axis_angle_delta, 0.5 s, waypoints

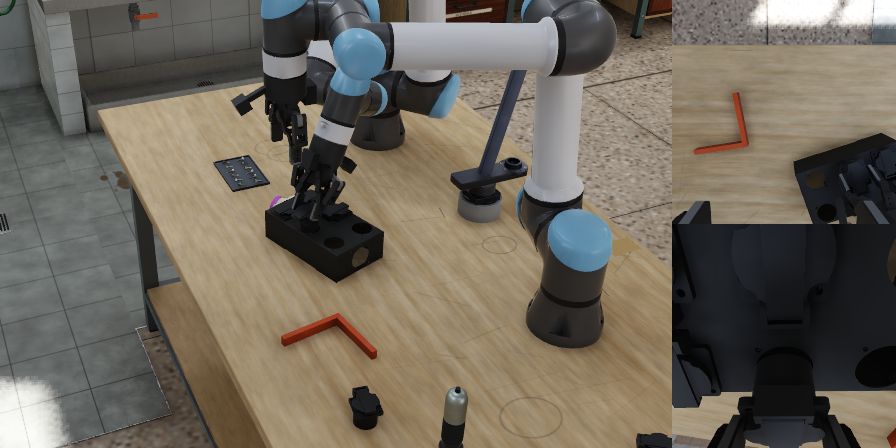R 438 6 888, 41 14 -90, -32 95 0, 49. L 541 148 1124, 0 0 -100, 0 -100 0, 85. Camera 1084 1538 1946, -35 -76 -55, -91 41 2

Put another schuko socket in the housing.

right position: -0.4 -0.2 -0.3; rotation: 0.32 -0.95 0.00 6.6; gripper: 3.5
left position: 0.0 0.0 0.0
